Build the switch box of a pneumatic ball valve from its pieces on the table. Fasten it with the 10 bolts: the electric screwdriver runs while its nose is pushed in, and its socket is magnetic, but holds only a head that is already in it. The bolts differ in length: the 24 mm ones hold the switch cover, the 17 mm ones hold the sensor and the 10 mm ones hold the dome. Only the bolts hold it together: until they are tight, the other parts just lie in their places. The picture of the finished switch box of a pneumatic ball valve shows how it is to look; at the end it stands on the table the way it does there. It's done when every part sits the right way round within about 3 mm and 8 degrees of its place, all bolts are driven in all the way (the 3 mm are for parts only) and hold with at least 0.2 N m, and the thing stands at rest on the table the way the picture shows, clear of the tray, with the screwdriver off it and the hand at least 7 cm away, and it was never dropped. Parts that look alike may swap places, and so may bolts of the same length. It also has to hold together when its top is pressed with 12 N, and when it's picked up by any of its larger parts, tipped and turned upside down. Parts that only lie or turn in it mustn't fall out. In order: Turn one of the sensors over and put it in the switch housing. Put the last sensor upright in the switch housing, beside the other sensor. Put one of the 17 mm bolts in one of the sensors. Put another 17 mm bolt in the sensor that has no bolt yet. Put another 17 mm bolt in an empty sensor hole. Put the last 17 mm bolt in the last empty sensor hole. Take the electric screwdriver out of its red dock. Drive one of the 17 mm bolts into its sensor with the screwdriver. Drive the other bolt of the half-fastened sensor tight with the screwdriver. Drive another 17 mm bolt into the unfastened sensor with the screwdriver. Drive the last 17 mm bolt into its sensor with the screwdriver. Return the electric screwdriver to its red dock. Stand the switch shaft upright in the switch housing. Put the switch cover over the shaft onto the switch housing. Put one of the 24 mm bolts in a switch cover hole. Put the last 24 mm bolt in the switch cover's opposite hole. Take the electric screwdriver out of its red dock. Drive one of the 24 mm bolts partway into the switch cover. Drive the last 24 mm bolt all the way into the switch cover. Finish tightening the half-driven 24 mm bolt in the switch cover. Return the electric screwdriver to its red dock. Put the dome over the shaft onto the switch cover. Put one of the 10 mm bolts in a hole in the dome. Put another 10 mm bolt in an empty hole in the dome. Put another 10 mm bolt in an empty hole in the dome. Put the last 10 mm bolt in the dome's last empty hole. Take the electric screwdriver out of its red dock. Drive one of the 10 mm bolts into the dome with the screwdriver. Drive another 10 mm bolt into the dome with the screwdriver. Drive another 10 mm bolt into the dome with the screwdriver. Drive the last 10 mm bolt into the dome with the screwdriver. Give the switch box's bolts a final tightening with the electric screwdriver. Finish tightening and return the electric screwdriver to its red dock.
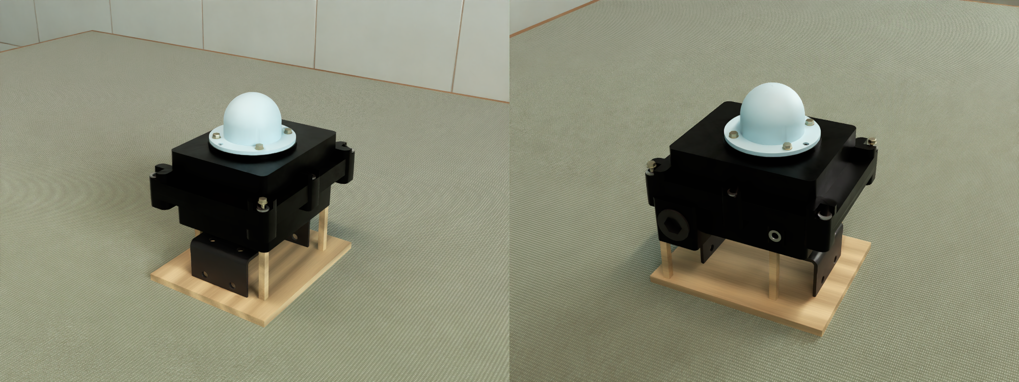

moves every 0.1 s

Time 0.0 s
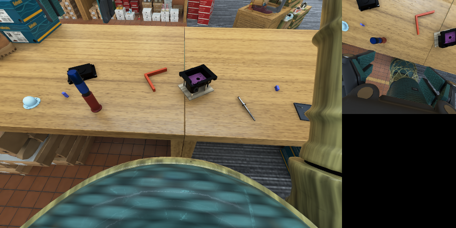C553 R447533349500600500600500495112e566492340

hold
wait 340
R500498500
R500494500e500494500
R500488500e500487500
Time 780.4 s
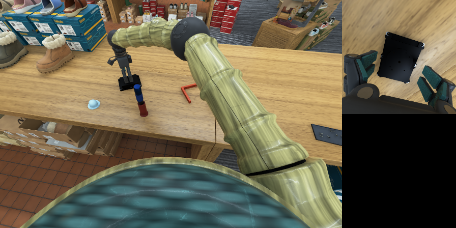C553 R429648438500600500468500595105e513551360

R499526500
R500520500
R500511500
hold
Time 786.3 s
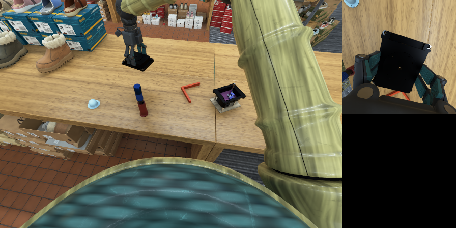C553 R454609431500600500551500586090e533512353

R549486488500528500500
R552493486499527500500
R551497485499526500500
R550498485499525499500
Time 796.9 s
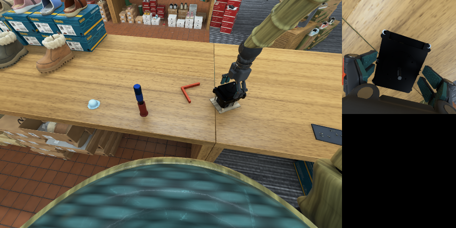C553 R579634395500600500537500407104e582478324

R500499500
R500497500
R500490500
R500482500
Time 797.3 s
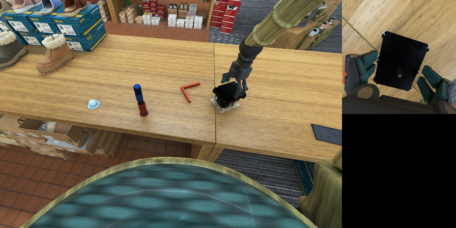C553 R579632394500600500537500407104e582477323

R501476500
R501476500
R500481500
R499488499
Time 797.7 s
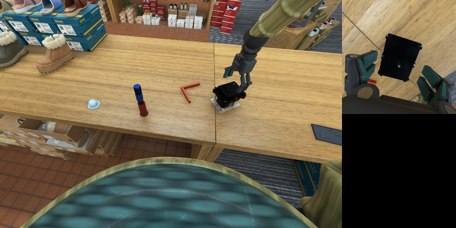C553 R580622395500600500537500407104e582472318

hold
hold
hold
hold
hold
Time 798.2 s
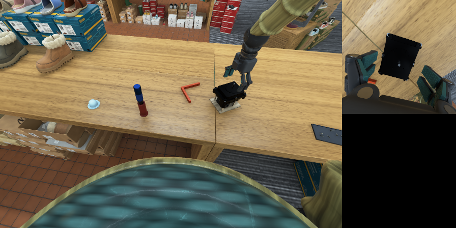C553 R579621394500600500537500407104e582471317

hold
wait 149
R500499500500500500460
R500490500500500500460
R500479500500500500460
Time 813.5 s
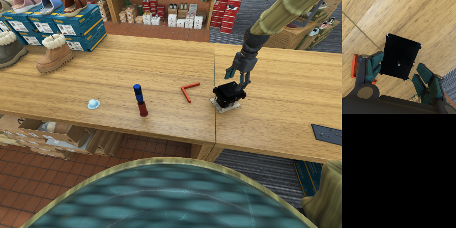C553 R580620394500600500537500407068e582471316

R499468500500500500460e503487481
R499462500500500500460
R500466501500500500463
R500475500
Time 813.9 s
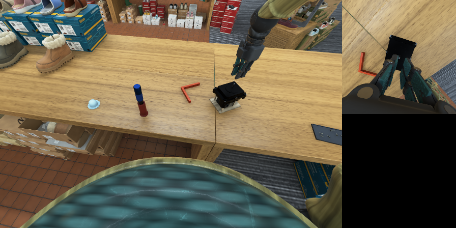C553 R580605395500600500537500407009e582465307

R499487500
hold
hold
hold
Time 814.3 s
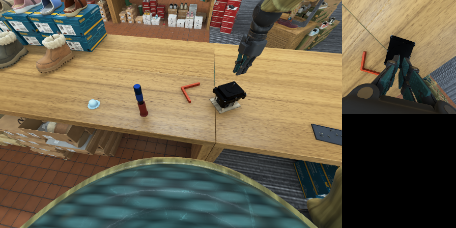C553 R579602394500600500537500407010e582463305

hold
R501500500
R506500500500501499500e504501500
R515500499500502498500e507501498
R524500497500502496500e510501497
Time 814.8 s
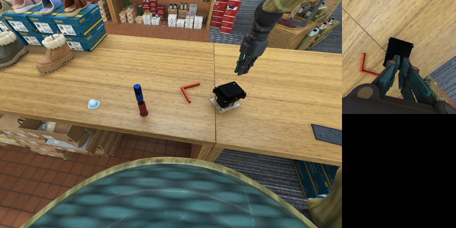C553 R583602394502600500536500407010e584464305

R533501495501503495500e513501496
R542501494501504493500e515501494
R549501493501505492500e518502493
R556502491501506491500e521503492
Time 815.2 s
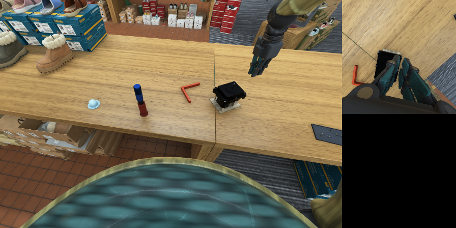C553 R600603392511599501530498405010e591464302

R563503487501506490500e522503492
R568503484501507488500e524504490
R570504482501507488500e525505489
R572505479502507488500e526506489
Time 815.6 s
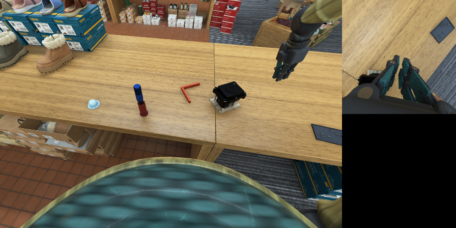C553 R629604386526597501520495402010e603466298

R574506476502507487500e526506488
R573506473502506487500e526507488
R571507471501506487500e527508487
R567508470501505487500e526509488
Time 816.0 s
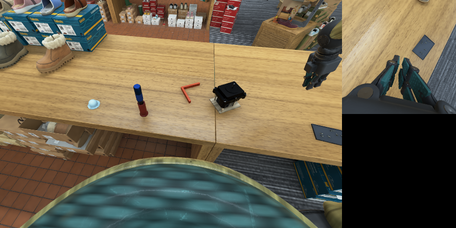C553 R660607375542591500510495401010e616470292

R564510470502505488500e524510488
R559510469502504489500e523510488
R553510469502503490500e522510488
R548511471502503490500e521511489
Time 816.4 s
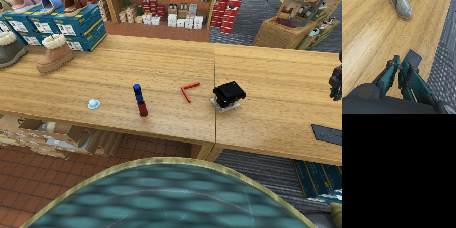C553 R686612362555584500503497400010e627475285

R542511473501502491500e519511491
R537511475501501493500e517510492
R531510477501501494500e515509492
R525509480501501494500e513508493
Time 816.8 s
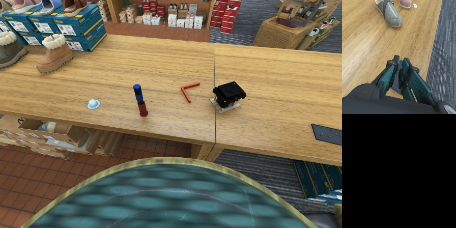C553 R702617351563578500501499400010e635479281

R519507484501501495500
R514505488e508505496
R508504492500500498500
R504502495
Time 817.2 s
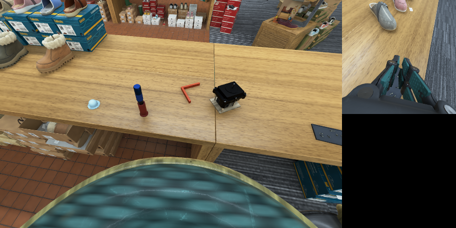C553 R709620346567575500500500400010e639482279

hold
hold
hold
hold
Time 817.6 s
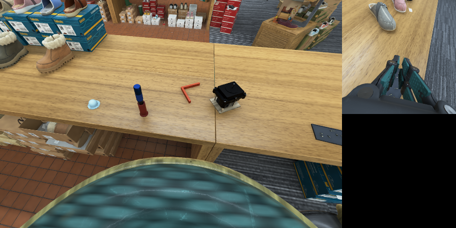C553 R710620345567574500500500400010e639482279

R500501500
R500508500e496502512
R500518500e492506525
R499532500
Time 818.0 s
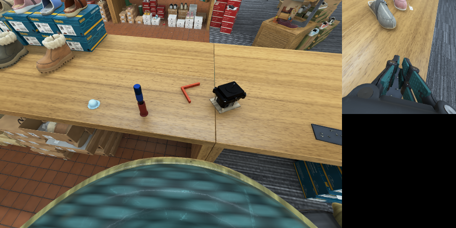C553 R710625345567574500500500400010e638483284

R500542499
R501545498
R500542499e521530511
R498531501e523526499
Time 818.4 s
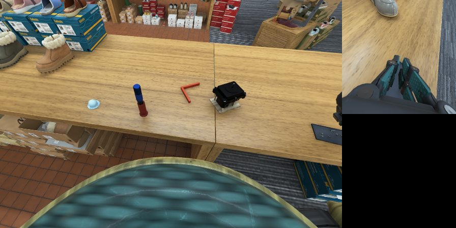C553 R710644345567574500500499400010e644495292

R498519500
R499508499
R499502499
hold
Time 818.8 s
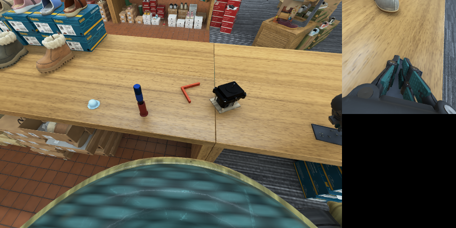C553 R710648345567574500500500400010e648500291

hold
hold
hold
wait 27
R499500500500500498500
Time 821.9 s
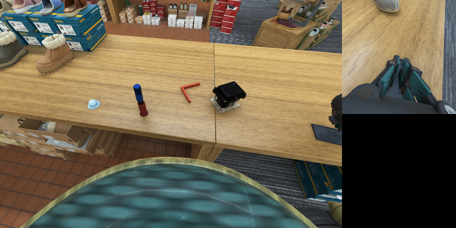C553 R710648345567574500500500400010e648500291

R496502500500500492500
R493504501500500487500
R492505502500500484500
R493505502500500483500
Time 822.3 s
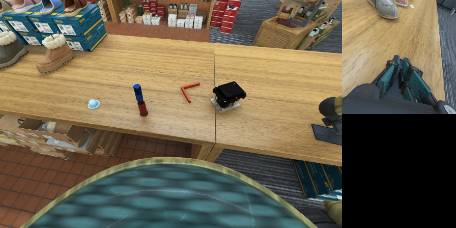C553 R708649345576565500500500400010e647504299

R492505501500499485500e499520522
R494504501501500489500e506518510
R497502500501500494500
hold
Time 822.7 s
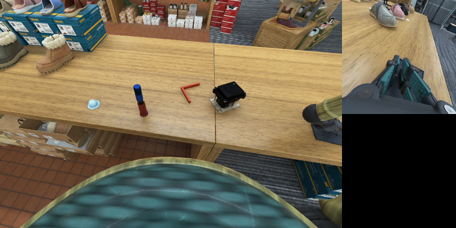C553 R706652346587549500500500400010e648511305

hold
hold
hold
R500501499
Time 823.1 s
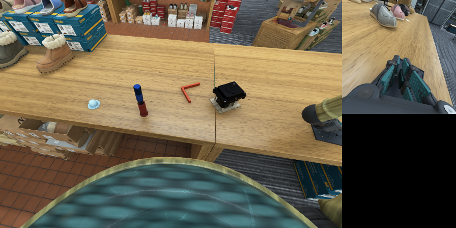C553 R705652346587548501501500400010e648511305

R500502500
R500502500
R499503500
R499503499
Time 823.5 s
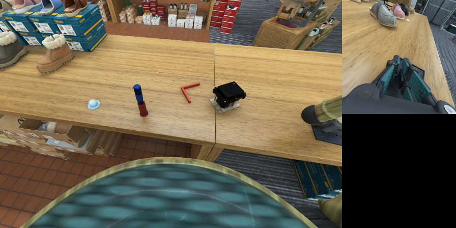C553 R706653346587549501501500400010e648512305

R499502500
hold
hold
hold
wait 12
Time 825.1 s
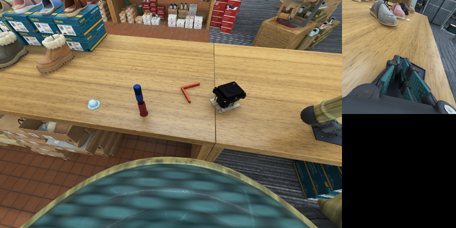C553 R705654346587549501501500400010e648512306

R500500500500500500496
hold
hold
R499499500
R499498500
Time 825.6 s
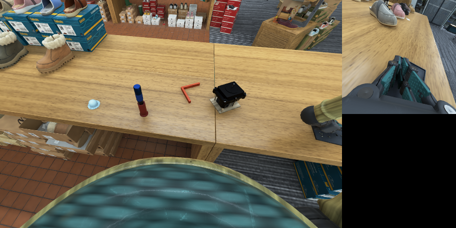C553 R706654346587549501501500400006e648512306

R499494500
R499491499
R499490499
R500493499
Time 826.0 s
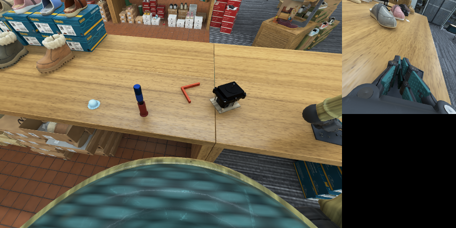C553 R706651346587549501501500400006e648510305

R500496500
hold
hold
hold
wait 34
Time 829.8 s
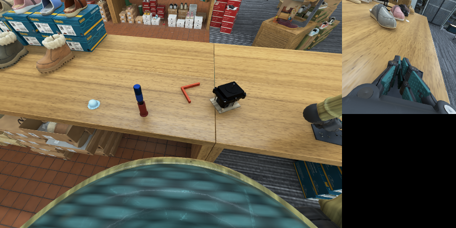C553 R706650346587549501501500400006e647509304

R495498502500500501500
R487494507500500505500e498492494
R476490514500499509500
R467486520500498512500
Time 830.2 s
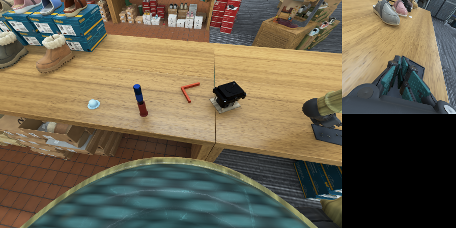C553 R700648349584555501501500400006e646506302

R461484524499498515500
R459484526499498516500e492478487
R459484525499498516500
R460485525499498516500
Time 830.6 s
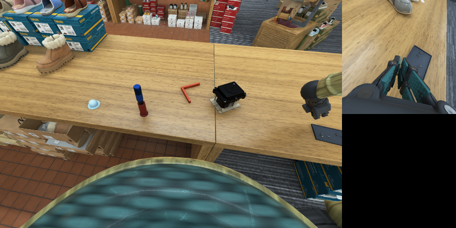C553 R681641361568574503505499400006e642496298

R459484526499498517500e498488485
R458483527499498517500
R458482526500498517500e506496485
R458483526499498517500e511502486
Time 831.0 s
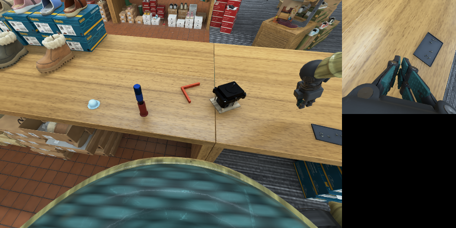C553 R663634372548588504508500400006e642492292

R460484526499498517500
R461485526499498517500e515512491
R461484526498498516500e516515493
R460485524498497516500
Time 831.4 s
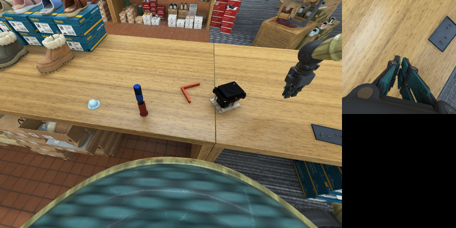C553 R646627383526597502511500401006e647496288

R460486525498498517500e513518501
R460485527498498517500
R461486527498498517500e510520510
R459487526498498517500
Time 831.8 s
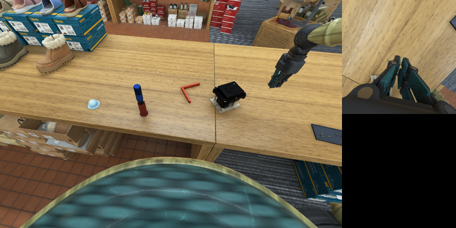C553 R629621394502600500514499401006e651503291

R458488525498498517500e505520516
R458489526498498516500
R459493526498498517500e501523522
R459500526497498517500
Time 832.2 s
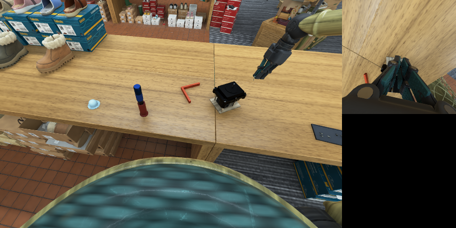C553 R611617405478597496518500402006e651510300

R461508526497498516500e498528529
R464517524498498514500
R473522517499499511500
R485521508499500506500
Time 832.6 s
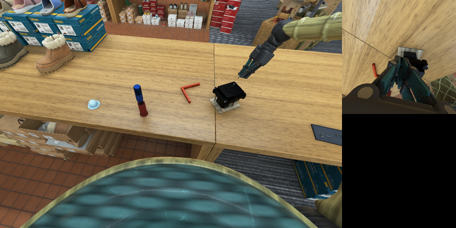C553 R598625414462592491520499402006e649521312

R495515502500500503500
hold
hold
hold
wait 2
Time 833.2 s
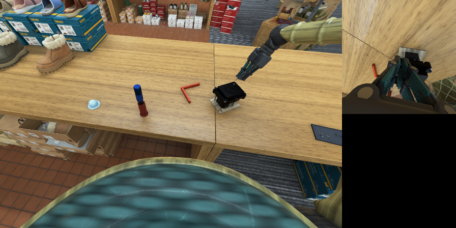C553 R597628414460591491520500402006e649524313

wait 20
R499501500
R498502500
R496504500
R496504500
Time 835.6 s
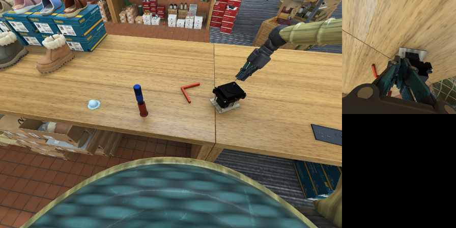C553 R597629414460591491520500402006e649524314

R497503500
hold
R499501499
R499502499
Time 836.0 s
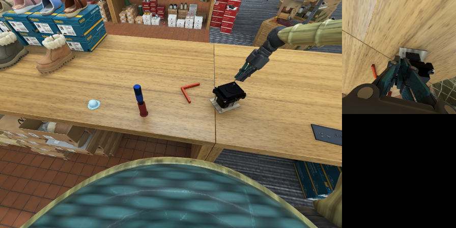C553 R596630414460591491520500402006e648524315

R499502500
R500502500
R500502500
R500502499
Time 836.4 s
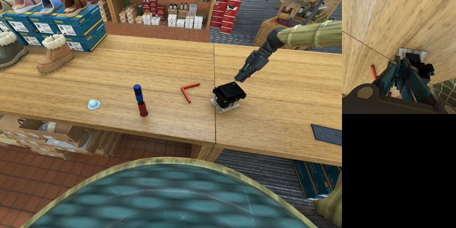C553 R596631414460591492520500402006e648525315

R499502500e502504499
R499502500
hold
hold
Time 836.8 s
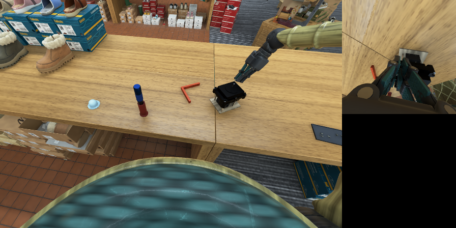C553 R596631414460591491520500402006e649526315

hold
hold
R500500500500500500504
hold
R500499500
